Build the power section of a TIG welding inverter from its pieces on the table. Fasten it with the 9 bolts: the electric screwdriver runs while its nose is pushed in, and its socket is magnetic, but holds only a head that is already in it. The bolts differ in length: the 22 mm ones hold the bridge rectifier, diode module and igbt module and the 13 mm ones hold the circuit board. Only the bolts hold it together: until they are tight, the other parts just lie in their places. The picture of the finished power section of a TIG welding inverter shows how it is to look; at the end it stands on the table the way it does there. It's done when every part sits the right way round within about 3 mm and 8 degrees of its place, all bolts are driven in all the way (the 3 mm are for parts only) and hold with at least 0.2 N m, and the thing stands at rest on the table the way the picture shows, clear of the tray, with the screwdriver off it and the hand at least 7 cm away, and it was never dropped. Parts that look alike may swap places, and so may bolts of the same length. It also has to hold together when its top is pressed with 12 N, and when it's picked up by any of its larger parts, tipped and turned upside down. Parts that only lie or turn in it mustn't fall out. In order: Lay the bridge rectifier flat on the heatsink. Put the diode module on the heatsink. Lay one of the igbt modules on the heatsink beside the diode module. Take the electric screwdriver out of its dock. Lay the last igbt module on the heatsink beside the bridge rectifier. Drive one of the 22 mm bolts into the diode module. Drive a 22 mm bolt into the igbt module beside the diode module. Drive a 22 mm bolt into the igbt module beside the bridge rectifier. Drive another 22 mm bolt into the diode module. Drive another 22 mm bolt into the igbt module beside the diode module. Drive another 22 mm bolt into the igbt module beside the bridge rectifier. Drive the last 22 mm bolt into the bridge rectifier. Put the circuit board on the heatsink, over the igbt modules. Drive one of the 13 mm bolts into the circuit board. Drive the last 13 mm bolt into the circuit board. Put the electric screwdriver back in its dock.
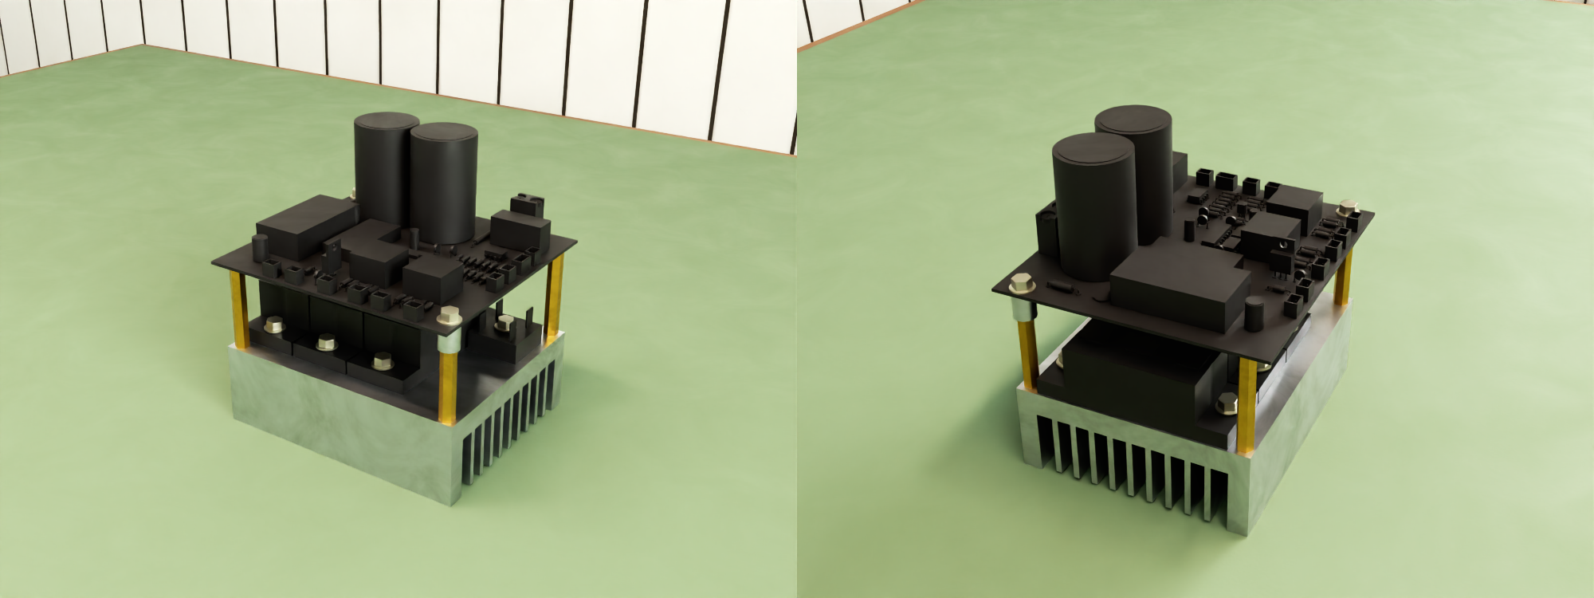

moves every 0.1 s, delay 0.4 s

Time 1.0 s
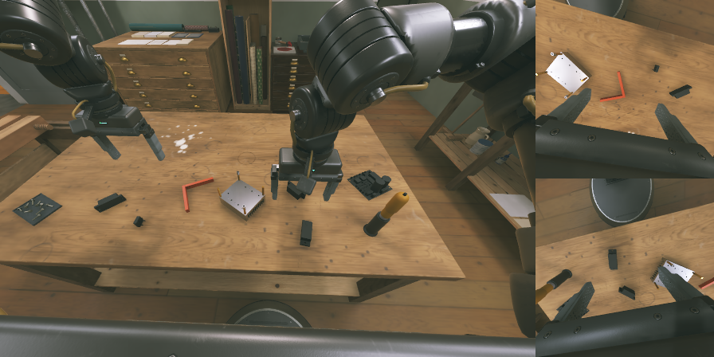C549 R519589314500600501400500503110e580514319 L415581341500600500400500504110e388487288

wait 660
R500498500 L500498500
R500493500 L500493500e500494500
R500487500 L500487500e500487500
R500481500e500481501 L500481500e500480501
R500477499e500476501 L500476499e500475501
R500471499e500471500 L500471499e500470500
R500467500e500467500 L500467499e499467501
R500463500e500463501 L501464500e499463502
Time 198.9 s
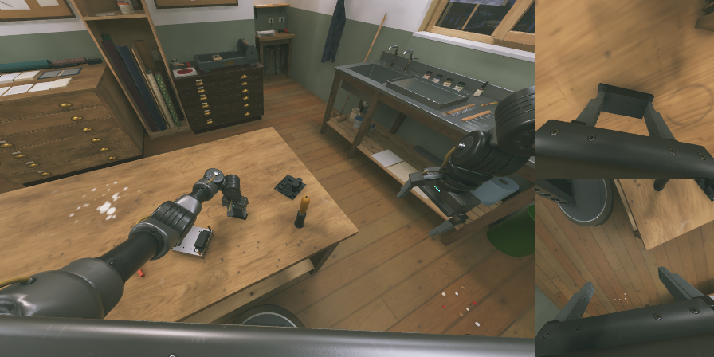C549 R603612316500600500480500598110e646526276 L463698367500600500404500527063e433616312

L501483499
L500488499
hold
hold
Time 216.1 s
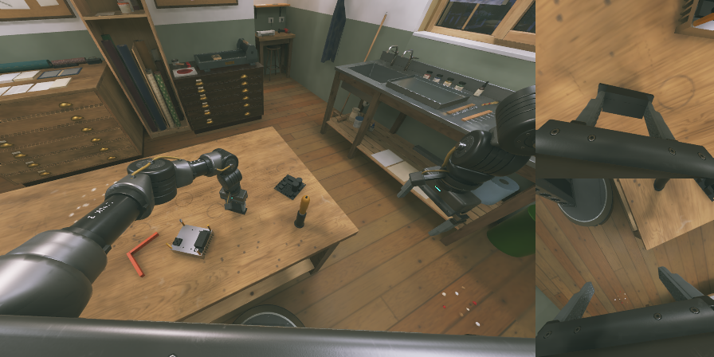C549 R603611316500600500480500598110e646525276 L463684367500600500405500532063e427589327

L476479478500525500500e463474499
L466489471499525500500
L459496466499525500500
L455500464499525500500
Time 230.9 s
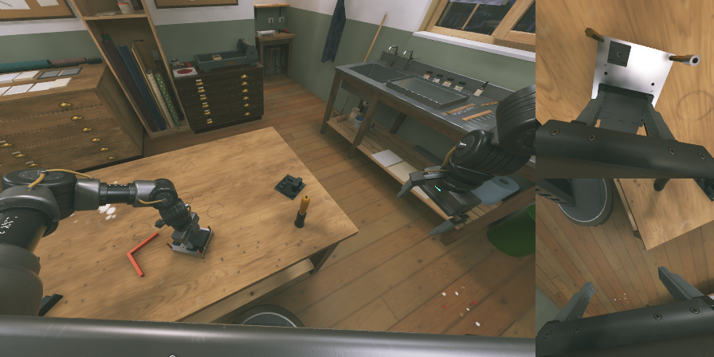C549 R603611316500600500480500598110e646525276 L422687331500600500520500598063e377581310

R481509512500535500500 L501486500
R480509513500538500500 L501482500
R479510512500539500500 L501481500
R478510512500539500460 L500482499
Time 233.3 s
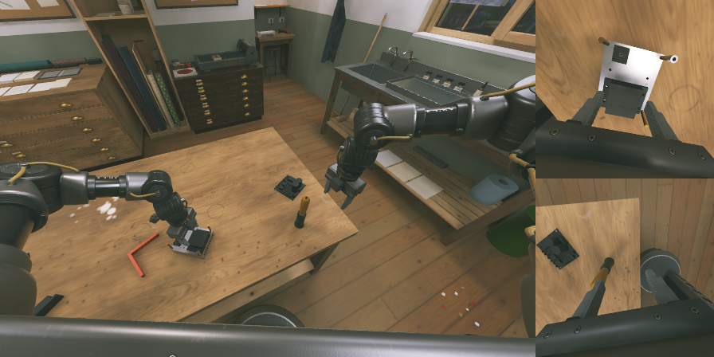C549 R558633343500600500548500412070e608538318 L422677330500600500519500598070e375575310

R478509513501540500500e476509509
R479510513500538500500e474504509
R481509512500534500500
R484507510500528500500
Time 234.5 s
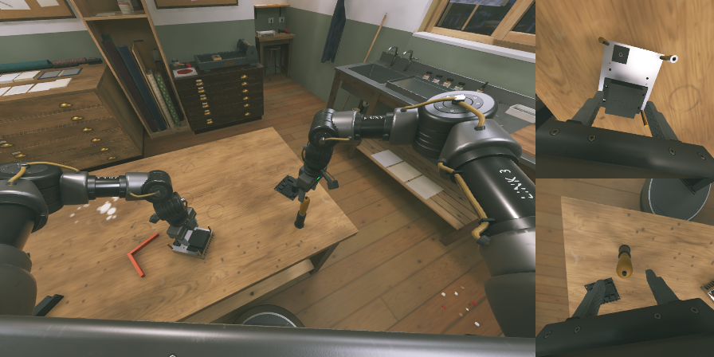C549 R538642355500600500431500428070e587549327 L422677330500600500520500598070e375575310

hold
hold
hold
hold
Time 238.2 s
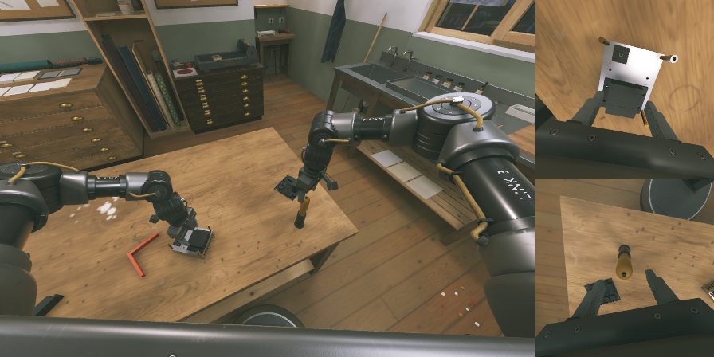C549 R538644355500600500431500428070e587550327 L422677330500600500520500598070e375575310

R501526501
R501520500
R501513499
R500507499
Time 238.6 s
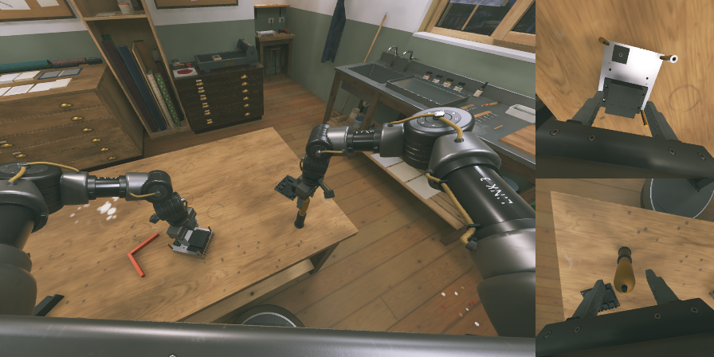C549 R539655355500600500431500428070e585557327 L422678330500600500519500598070e375575310

R500504499
hold
hold
R500500500500500500460
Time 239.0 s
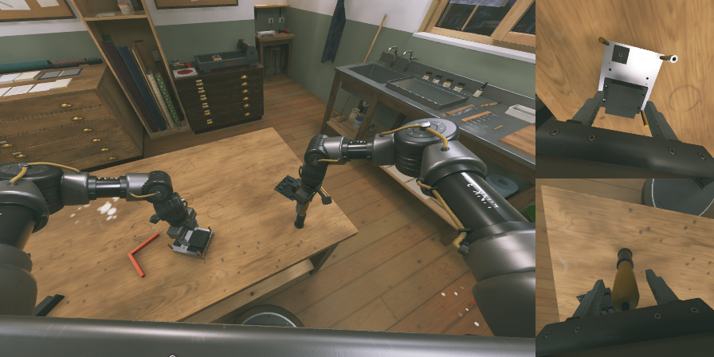C549 R539663355500600500431500428070e584563327 L422678330500600500520500598070e375575310

R500500500500500500460
R500500500500500500460
R500499500500500500460
R500499500500500500460
R500499500500500500462
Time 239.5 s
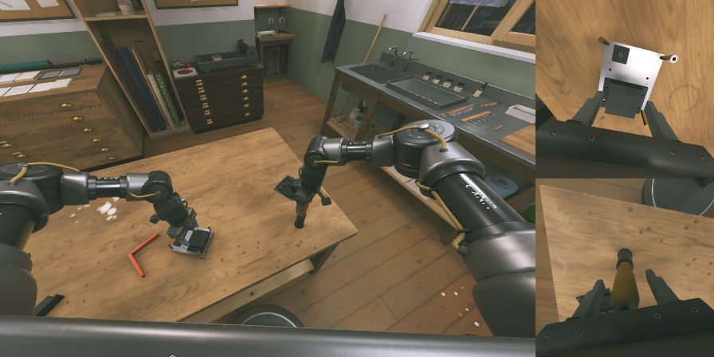C549 R539664355500600500431500428070e584563327 L422678330500600500520500598070e375575310

hold
hold
hold
R501497500
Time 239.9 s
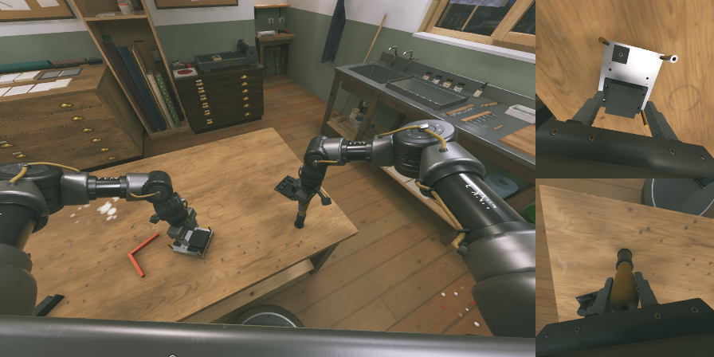C549 R539664355500600500431500428035e584563327 L422678330500600500520500598070e375575310

R501492499
R500482499
R499472498
R498461497
R499456498
R500455499e506468498
R501459500
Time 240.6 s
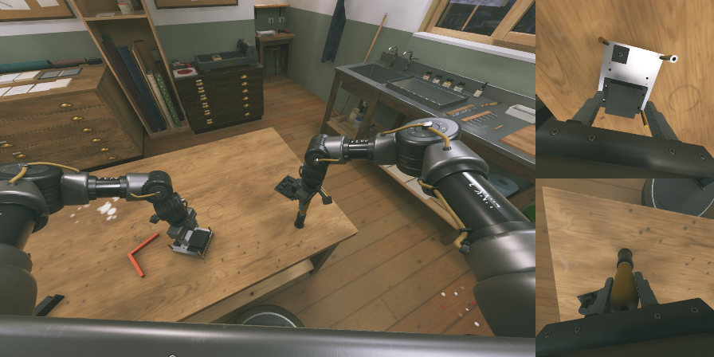C549 R539661355500600500431500428035e585561327 L422678330500600500520500598070e375575310

R501468500e502474497
R499479500
hold
R499496500
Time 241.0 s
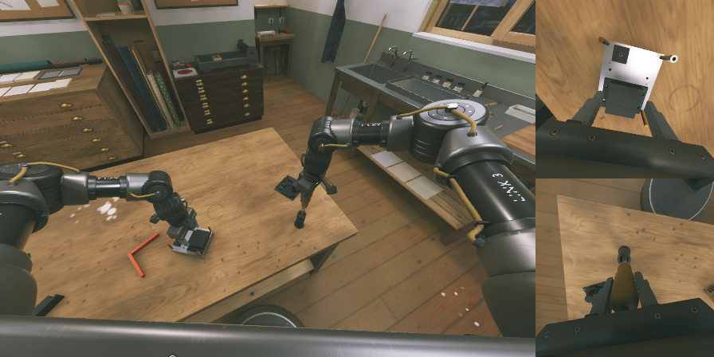C549 R538645354500600501431500428035e587551327 L422677330500600500520500598070e375575310

R500499500
hold
hold
hold
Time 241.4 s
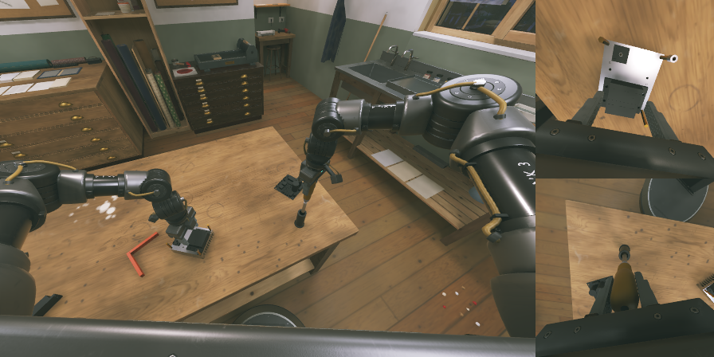C549 R539634354500600501431500428035e588542326 L422676330500600500520500598070e375574310

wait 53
R500497500 L500496499
R500494500 L500491499
R500492500e500492499 L500485500
R501491499 L500482500
R500493499 L500482500
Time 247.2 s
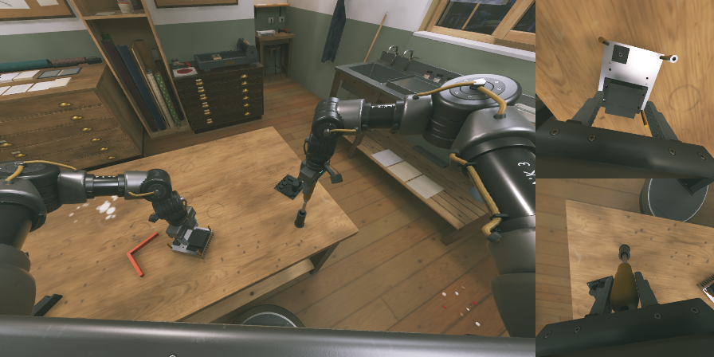C549 R539634354500600500431500428035e588542326 L422676330500600500520500598070e375574310

L500486500
L500492500
hold
hold
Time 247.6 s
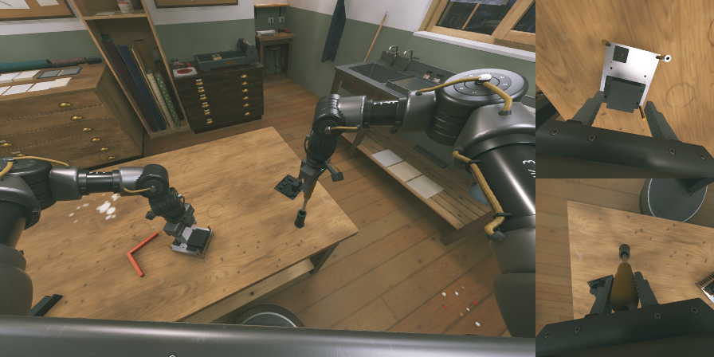C549 R539632354500600500431500428035e588540326 L422670330500600500519500598070e374571310

hold
hold
hold
hold
B500500498
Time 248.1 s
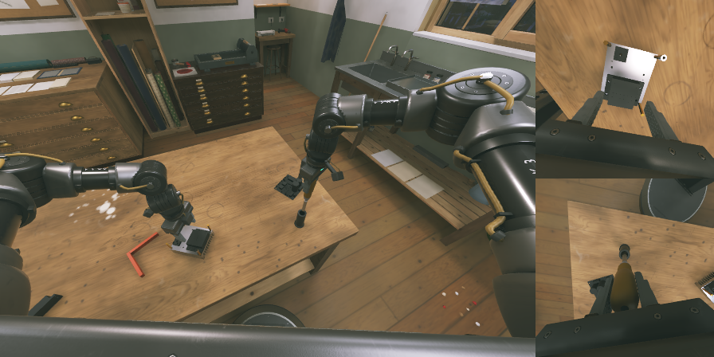C549 R539631354500600500431500428035e588539326 L422667330500600500520500598070e373569310

R503499499500501500500 L502499501 B500500493
R508499497500502500500 L507499504500501500500 B500500484
R515499495500503500500 L513499508500503501500 B500500475
R521499494500504501500 L517499510500504501500 B500500466
R523499493500504501500 L518499511500504501500 B500500457
R522499493500504500500 L518499510500504500500 B500500449
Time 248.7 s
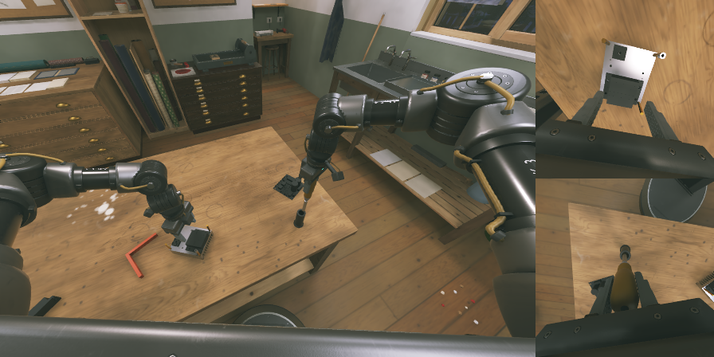C549 R539631354500600500430500428035e588539326 L423667331500600500520500598070e373569309

R519499492500504500500 L517499509500504500500 B500500443
R516498493500504500500 L514500508500504500500 B500500438
R514498493500503500500 L513500507501504500500 B500500432
R513499494500503500500e511496495 L513500506501503500500 B500500427
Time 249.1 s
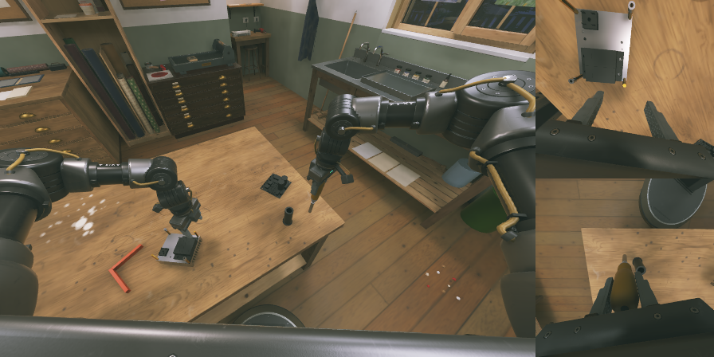C549 R546631352499600500427500432035e593540325 L429667334499600500525500597070e377570311

R513499494500503500500 L512499505500503500500 B500500424
R511499495 L510499504 B500500420
R509499495500502500500 L508500503500502500500 B500500418
R506498496 L506499502 B500500418
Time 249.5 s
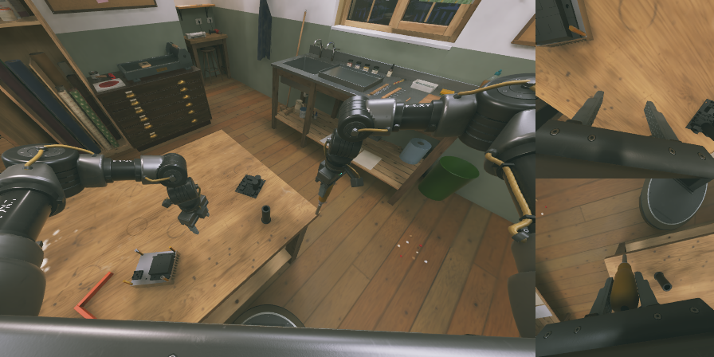C549 R553631349500600501424500436035e599540324 L435667338500600501530500595070e382570315

R504498497 L504499501 B500500418
B500500418
R500499499 L499500500 B500500420
R497499500 L497500499 B500500424
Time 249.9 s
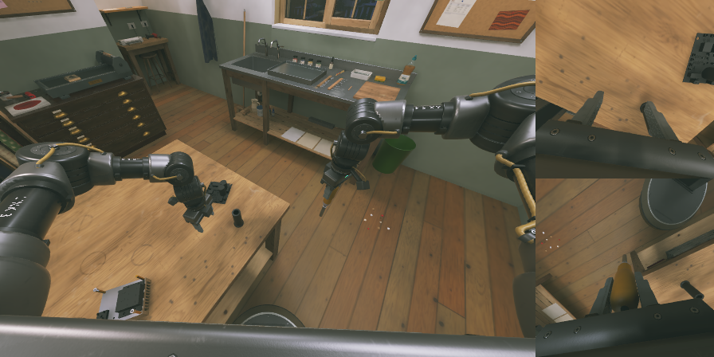C549 R557632348500600500421500438035e602540322 L438668340500600500533500595070e385571316

R495499501 L495500497 B500500427
R492498503500499500500 L493500495500499500500 B500500433
R490498504500498500500 L491500495500498500500 B500500438
R487498504500497500500 L489500494500497500500 B500500445
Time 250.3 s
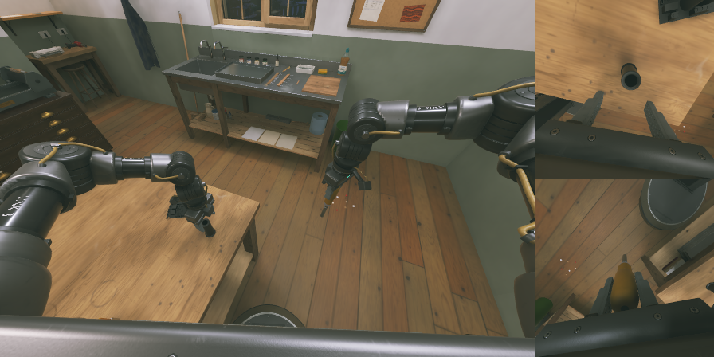C549 R557632347500600500421500438035e603540322 L439668340500600500533500594070e386571317

R486499505500497499500 L487500493500497500500 B500500452
R484499505500496499500 L485500492500497500500e487496492 B500500459
R482499506500496500500 L484500491500496500500 B500500468
R481499506501496500500 L484500490500496500500 B500500477
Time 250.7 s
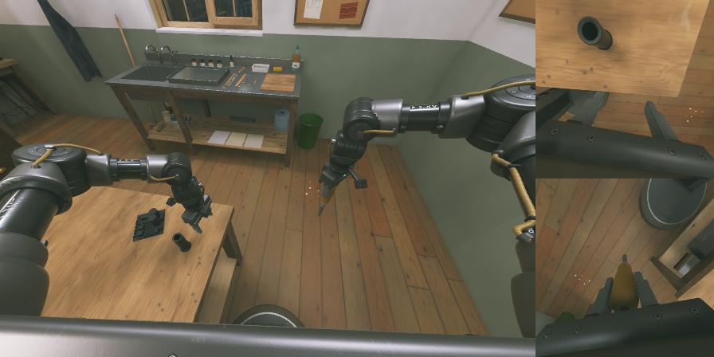C549 R554632349499600500422500437035e602540322 L436668339499600500531500595070e384571317

R480498507501496500500 L483500489500496500500 B500500485
R479498506500496500500 L482499489500496500500
R480498506500496500500 L483500489500496500500 B495500499
R483499505500497500500 L486500491500496500500 B486500501
